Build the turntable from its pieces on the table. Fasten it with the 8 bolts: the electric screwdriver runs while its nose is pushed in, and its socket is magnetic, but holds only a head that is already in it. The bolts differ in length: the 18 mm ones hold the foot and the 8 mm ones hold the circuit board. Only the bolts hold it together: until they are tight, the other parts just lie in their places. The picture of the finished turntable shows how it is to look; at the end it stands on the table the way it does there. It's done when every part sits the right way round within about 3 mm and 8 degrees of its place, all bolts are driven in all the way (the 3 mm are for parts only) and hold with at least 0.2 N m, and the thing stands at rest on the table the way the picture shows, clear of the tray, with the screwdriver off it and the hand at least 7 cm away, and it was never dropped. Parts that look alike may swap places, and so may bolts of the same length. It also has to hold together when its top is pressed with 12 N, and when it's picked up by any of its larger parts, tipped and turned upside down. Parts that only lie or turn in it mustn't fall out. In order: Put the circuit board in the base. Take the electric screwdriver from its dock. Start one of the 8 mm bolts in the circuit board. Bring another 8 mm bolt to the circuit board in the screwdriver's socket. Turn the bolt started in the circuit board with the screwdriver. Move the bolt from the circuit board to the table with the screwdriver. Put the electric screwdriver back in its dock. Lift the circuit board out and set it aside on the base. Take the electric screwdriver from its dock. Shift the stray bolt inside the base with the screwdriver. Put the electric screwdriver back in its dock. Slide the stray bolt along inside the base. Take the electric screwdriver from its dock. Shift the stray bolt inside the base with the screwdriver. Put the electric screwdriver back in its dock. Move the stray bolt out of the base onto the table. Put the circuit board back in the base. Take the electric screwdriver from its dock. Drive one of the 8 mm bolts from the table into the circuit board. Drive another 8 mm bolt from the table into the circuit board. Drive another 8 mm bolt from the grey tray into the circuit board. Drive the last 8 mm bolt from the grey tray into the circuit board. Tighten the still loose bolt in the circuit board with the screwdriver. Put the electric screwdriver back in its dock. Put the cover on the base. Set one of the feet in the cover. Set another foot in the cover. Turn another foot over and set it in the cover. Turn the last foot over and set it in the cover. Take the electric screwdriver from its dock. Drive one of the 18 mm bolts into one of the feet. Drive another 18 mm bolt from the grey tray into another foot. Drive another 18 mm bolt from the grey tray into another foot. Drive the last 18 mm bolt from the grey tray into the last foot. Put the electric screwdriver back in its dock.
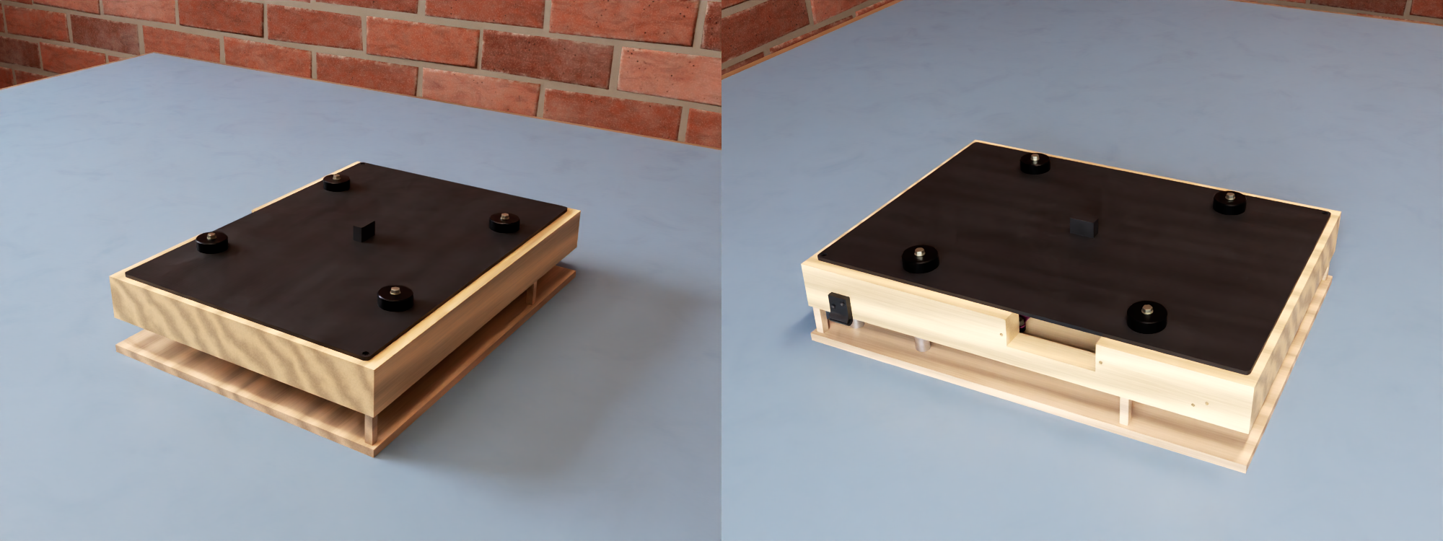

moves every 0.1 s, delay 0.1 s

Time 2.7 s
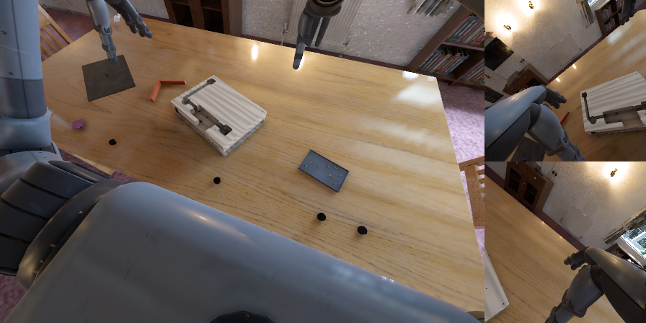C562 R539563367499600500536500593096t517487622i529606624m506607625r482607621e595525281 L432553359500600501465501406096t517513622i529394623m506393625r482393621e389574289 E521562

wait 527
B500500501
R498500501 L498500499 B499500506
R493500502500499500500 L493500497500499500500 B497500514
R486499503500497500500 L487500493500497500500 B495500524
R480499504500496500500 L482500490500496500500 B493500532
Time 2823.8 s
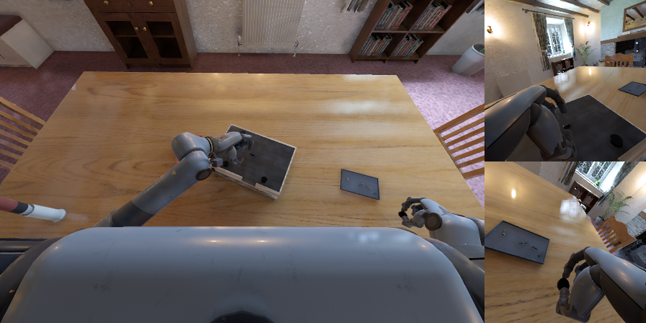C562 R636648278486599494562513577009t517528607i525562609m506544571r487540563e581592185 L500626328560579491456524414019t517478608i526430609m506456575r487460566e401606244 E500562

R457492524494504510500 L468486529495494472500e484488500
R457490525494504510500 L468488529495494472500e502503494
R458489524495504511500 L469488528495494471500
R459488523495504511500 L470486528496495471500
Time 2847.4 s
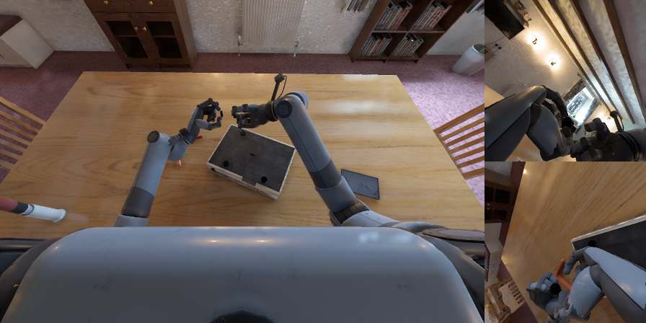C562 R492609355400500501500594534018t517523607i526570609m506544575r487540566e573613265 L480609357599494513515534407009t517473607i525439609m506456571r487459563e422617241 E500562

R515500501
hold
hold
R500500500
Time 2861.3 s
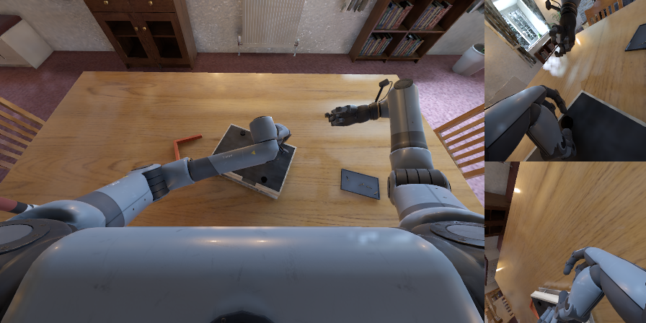C562 R587626371400500501500594534018t517523607i526570609m506544575r487540566e599591279 L537644345502600504433504426017t517476608i526431609m506456575r487459566e438602288 E500562

L501488500
L500485500
L499486500
L499490499
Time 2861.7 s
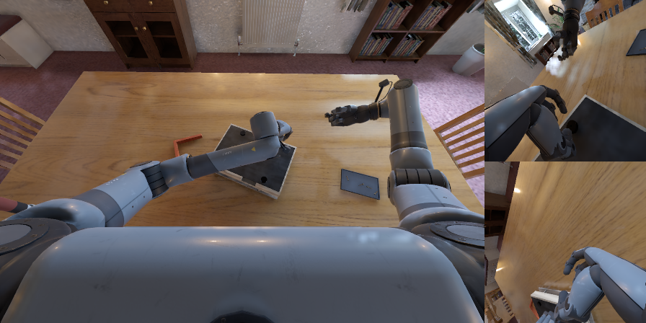C562 R587626371400500501500594534018t517523607i526570609m506544575r487540566e599591279 L538638345503600504433505426017t517476608i526431609m506456575r487459566e437601289 E500562

L499495500
hold
hold
hold
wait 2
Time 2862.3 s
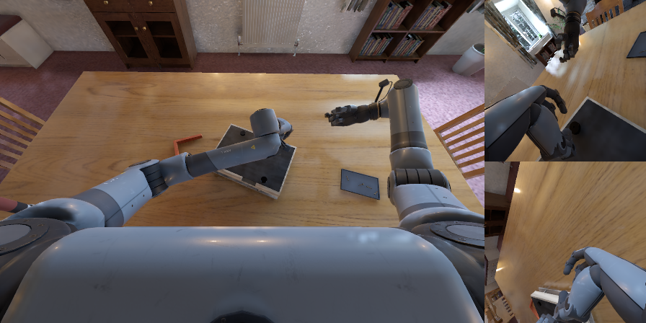C562 R587626371400500501500594534018t517523607i526570609m506544575r487540566e599591279 L537637345502600504433504426017t517476608i526431609m506456575r487459566e437601289 E500562

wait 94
E512500
E538500
E571500
E597500
E607500
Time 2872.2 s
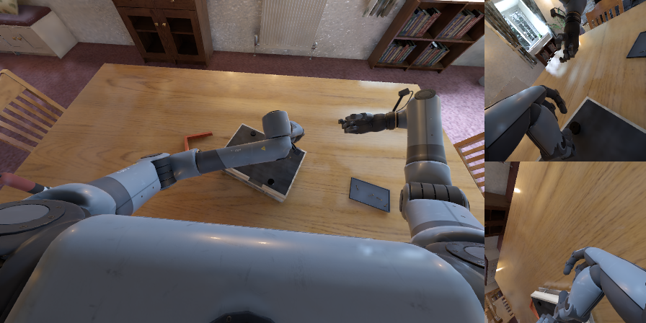C562 R612626352402500519506594534018t517523607i526570609m506544575r487540566e606591260 L558637336503600503421504439017t517476608i526431609m506456575r487459566e449601300 E511562

E597500
E569500
hold
hold
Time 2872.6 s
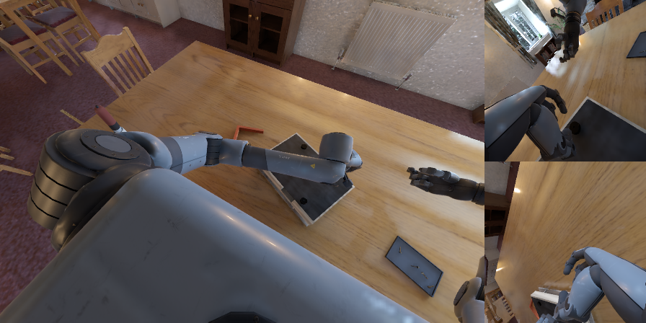C562 R649626301417500555519594529018t517523607i526570609m506544575r487540566e608591217 L593637306504600502404504474017t517476608i526431609m506456575r487459566e478601315 E533562

hold
hold
hold
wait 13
R501499498 L501500499 B496500493
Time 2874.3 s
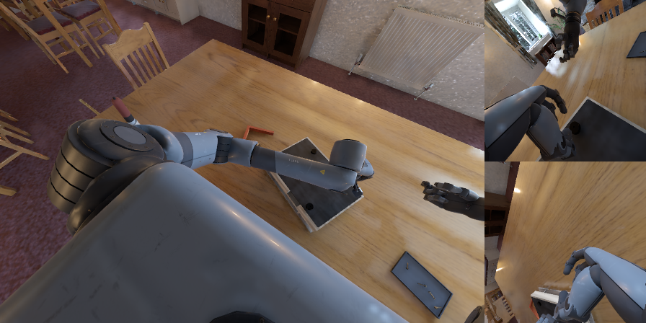C562 R651626296418500558519594528018t517523607i526570609m506544575r487540566e607591214 L595637304504600502403504477017t517476608i526431609m506456575r487459566e481601315 E535562

R504499489500502500500 L505500493500502500500 B488500478
R510499473500505500500 L511499482500505500500 B479501460
R514498459501507500500 L516497472501506500500 B472501445
R514498458501506500500 L517497471501506500500 B469502439
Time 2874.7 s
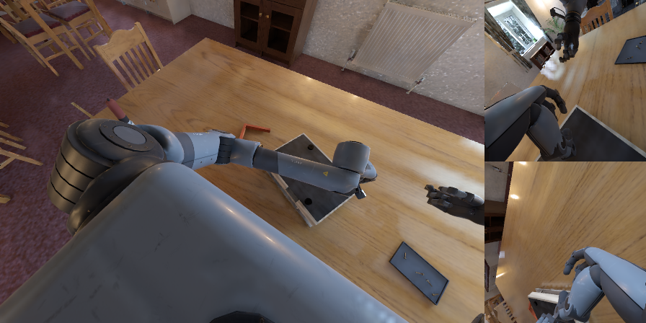C562 R654626288421500562521594526018t517523607i526570609m506544575r487540566e605592201 L598637298504600501402504482017t517476608i526431609m506456575r487459566e487600310 E535562

R508499472500504500500 L511499481501504500500 B469502441
R501500494 L502500497 B473501452
R494499517500498500500 L492500512499498499500 B481501469
R488500534500494500500 L485501524499495499500 B492500487
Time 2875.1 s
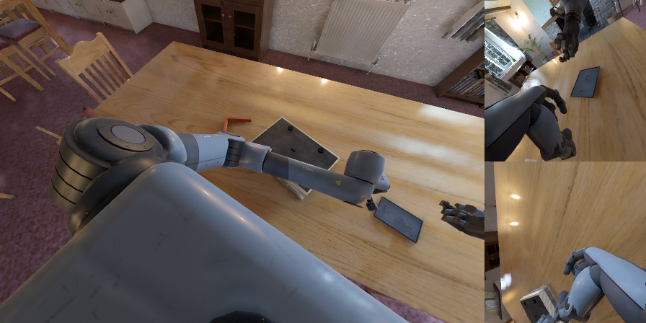C562 R657626282424500565522594526018t517523607i526570609m506544575r487540566e606592204 L602636294504600502401504486017t517476608i526431609m506456575r487459566e488600313 E535562

R486502542499493500500 L483502528499494500500
R488502537499494500500 L486502525499494500500
R492500522 L490501514500496500500e490499506
R496498505500499500500
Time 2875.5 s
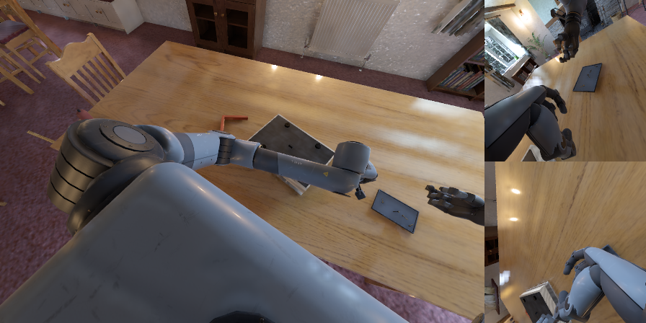C562 R651626295419500558519594527018t517523607i526570609m506544575r487540566e607591213 L595637302504600501403504477017t517476608i526431609m506456575r487459566e480601314 E535562

hold
hold
hold
hold
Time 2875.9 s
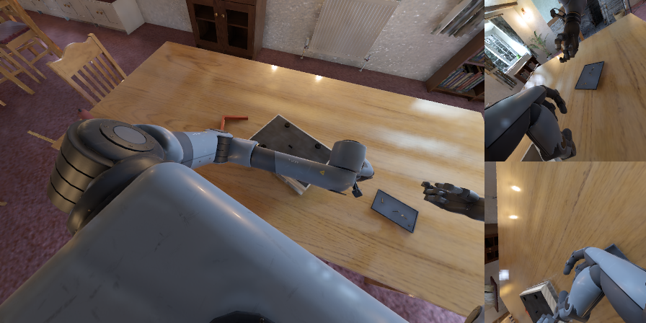C562 R651626296418500558519594528018t517523607i526570609m506544575r487540566e607591214 L595637303504600502403505477017t517476608i526431609m506456575r487459566e481601316 E535562

R499500501 L499500501
R499499499 L499499499
hold
hold
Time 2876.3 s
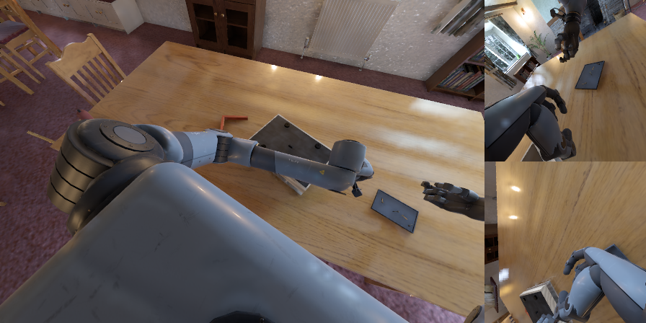C562 R651626296419500558519594528018t517523607i526570609m506544575r487540566e607591214 L595637303504600502403505477017t517476608i526431609m506456575r487459566e481600316 E535562

hold
L500500500
R500500500
hold
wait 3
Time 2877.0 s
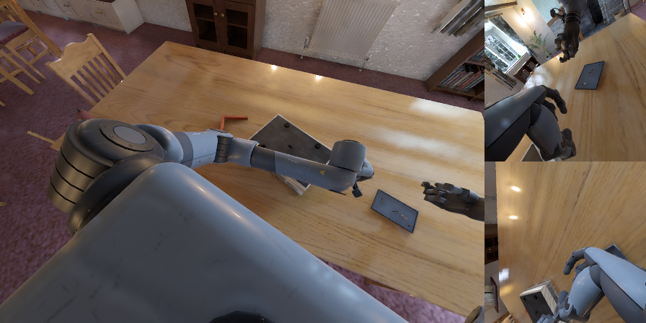C562 R651626296419500558519594528018t517523607i526570609m506544575r487540566e607591214 L595637303504600502403505477017t517476608i526431609m506456575r487459566e481600315 E535562

L500500500
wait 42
Lt500500501i500499503m500500501
Lt499507508i501491511m500499513r500502507
Lt499520515i502476516m500488533r500497528
Lt500527514i503469511m500458546r498469551
Lt500529505i502474502m500445534r496441546
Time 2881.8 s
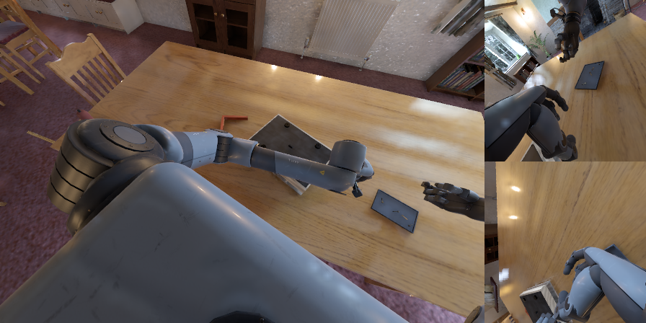C562 R651626296419500558519594528018t517523607i526570609m506544575r487540566e607591214 L595637303504600502403505477053t516494622i528407625m506444610r487456597e481600315 E535562

Li501487498m500455515r495443525
Lm500473502r497463504
Li500499500m500488500r498483498
hold
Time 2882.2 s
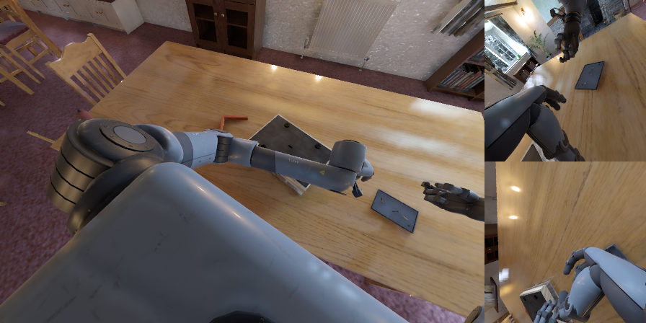C562 R651626296419500558519594528018t517523607i526570609m506544575r487540566e607591214 L595637303504600502403505477096t516512621i529394623m506395625r482397622e481600315 E535562

hold
hold
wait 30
L500497500
L499493500
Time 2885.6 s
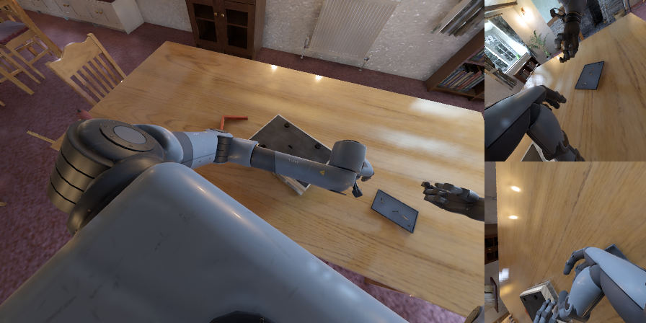C562 R651626296419500558519594528018t517523607i526570609m506544575r487540566e607591214 L595637303504600502403505477096t516513621i529394623m506394625r482393621e481600315 E535562

L499485499
L500475499
L500469500
L499468500
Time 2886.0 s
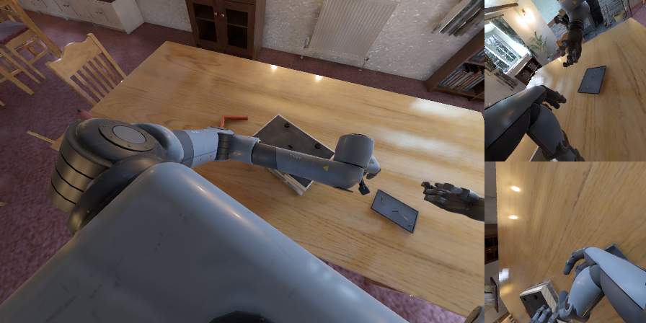C562 R651626296419500558519594528018t517523607i526570609m506544575r487540566e607591214 L595627303505600502403505477096t516513621i529394623m506394625r482393621e482598317 E535562

L500472500
L500482500
L500490501
hold
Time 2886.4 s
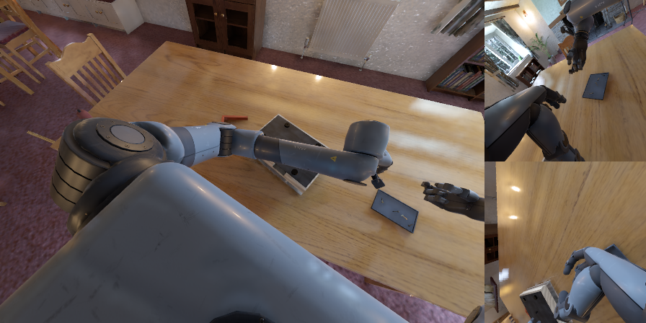C562 R651626296419500558519594528018t517523607i526570609m506544575r487540566e607591214 L595618303504600502403505477096t516513621i529394623m506393625r482393621e484596319 E535562

L500499500
hold
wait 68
L499499502499499500500
L498498506498498500500
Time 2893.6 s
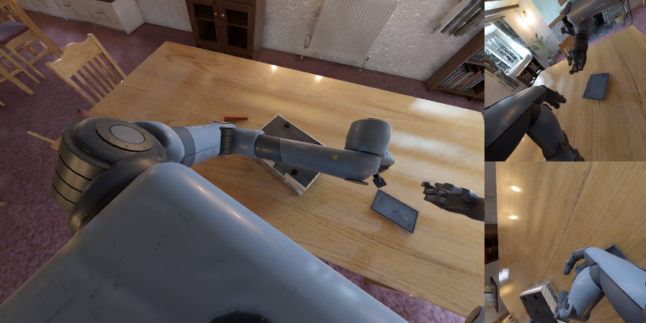C562 R651626296419500558519594528018t517523607i526570609m506544575r487540566e607591214 L595618304504600502403505477096t516513621i529394623m506393625r482393621e484596319 E535562

L496495512496497499500
L494491518493495498500
L491487525491492498500
L488484533488490497500
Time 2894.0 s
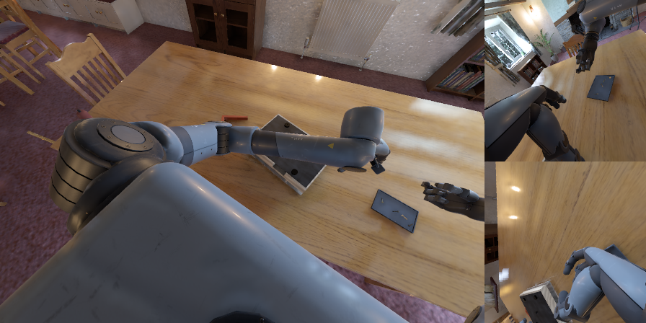C562 R651626296419500558519594528018t517523607i526570609m506544575r487540566e607591214 L592614311507599492405504468096t516513621i529394623m506393625r482393621e480596320 E535562

L486481538486489496500
L487479541485487495500e484499507
L486480542484486494500
L484482541485486493500
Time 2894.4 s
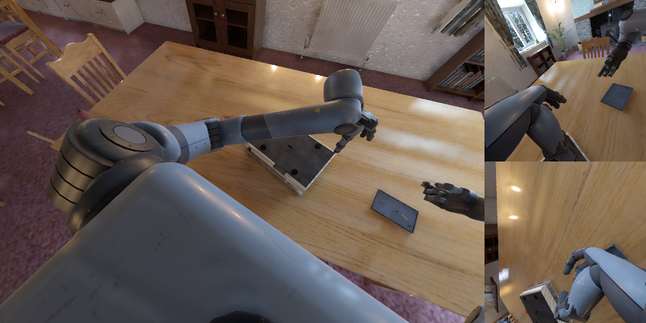C562 R651626296419500558519594528018t517523607i526570609m506544575r487540566e607591214 L586605328518594472413502450096t516513621i529394623m506393625r482393621e473597323 E535562

L480486539486487494500
L477489539487488494500
L473491538488488494500
L467492537489487494500
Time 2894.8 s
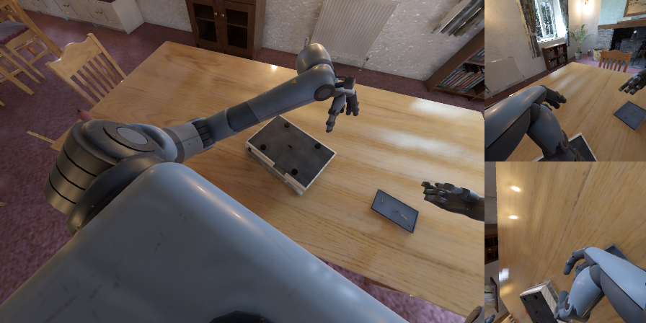C562 R651626296419500558519594528018t517523607i526570609m506544575r487540566e607591214 L577599346534584458425498434096t516513621i529394623m506393625r482393621e464599322 E535562

L464493535490488494500
L462495534490489494500
L463496534491489494500
L465496534491488494500
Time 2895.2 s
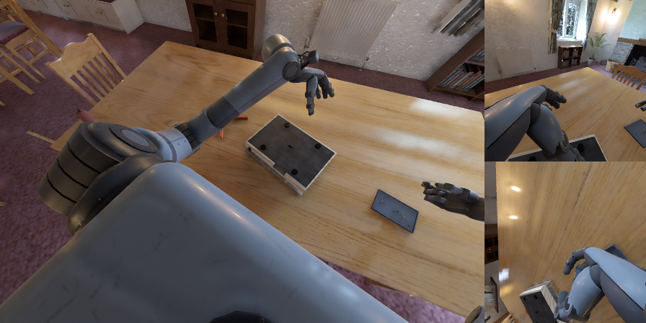C562 R651626296419500558519594528018t517523607i526570609m506544575r487540566e608591214 L561596361550573454437493422096t516513621i529394623m506393625r482393621e454601319 E535562

L465497534492488494500
L463497531492489494500
L461497528493489494500
L459499527494489494500
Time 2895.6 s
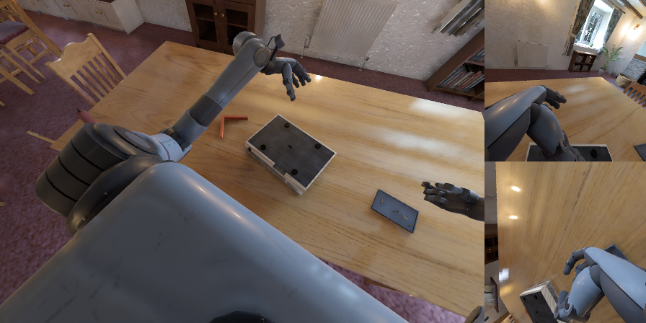C562 R651626296419500558519594528018t517523607i526570609m506544575r487540566e607591214 L544594375564562456451489413096t516513621i529394623m506393625r482393621e445603316 E535562

L457499523494489494500
L455499519495489494500
L453499516496490495500
L452499514496490495500
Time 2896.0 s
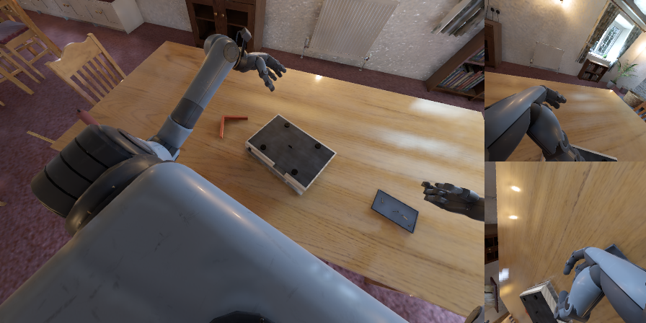C562 R651626296419500558519594528018t517523607i526570609m506544575r487540566e607591214 L525594385576553463465486407096t516513621i529394623m506393625r482393621e436605309 E535562

L452500514496490495500
L452500515496490495500
L452500515496490495500
L453502515497489495500
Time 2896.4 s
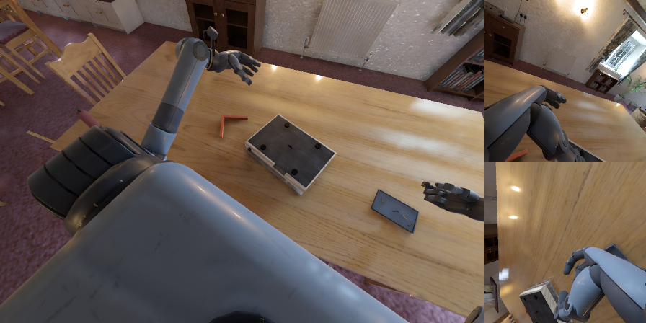C562 R651626296419500558519594528018t517523607i526570609m506544575r487540566e607591214 L503593392585544473479482404096t516513621i529394623m506393625r482393621e429606302 E535562

L453502513497489495500
L453500510498490494500
L452499507498490495500
L453499505499490496500
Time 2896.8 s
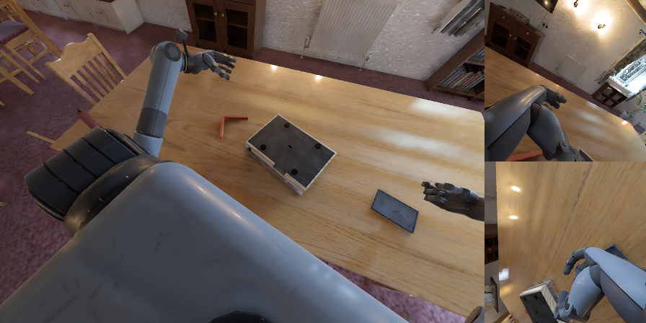C562 R651626296419500558519594528018t517523607i526570609m506544575r487540566e607591214 L482593397592536486493480402096t516513621i529394623m506393625r482393621e424607296 E535562

L453497502500490496500
L453496498500491496500
L452495495500491496500
L451494491500490497500
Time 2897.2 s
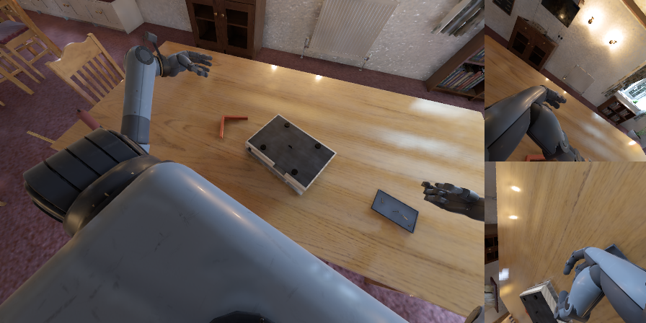C562 R651626296419500558519594528018t517523607i526570609m506544575r487540566e607591214 L461591397595530500507480402096t516513621i529394623m506393625r482393621e420608288 E535562

L451492489501490497500
L451492489501491497500
L451494489501491497500
L451494490501491497500
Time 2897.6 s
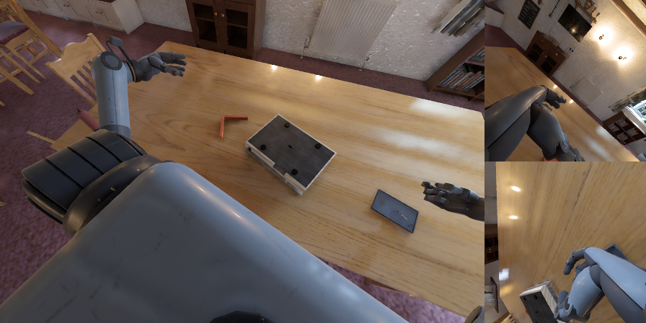C562 R651626296419500558519594528018t517523607i526570609m506544575r487540566e607591214 L439588392595526515520481404096t516513621i529394623m506393625r482393621e417608279 E535562

L452494491501491497500
L453494491502491497500
L454494489502491497500
L455492487502490498500
